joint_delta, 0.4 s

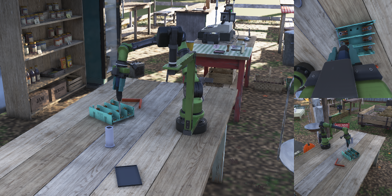R joints 60 38 80 101 -51 76 -62, 418 29 188, 9 23 -97, 92 -40 -1, 37. Camera -346 1702 771, 32 -89 -33, -94 -34 1

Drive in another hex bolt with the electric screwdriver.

R495501495495497502499490
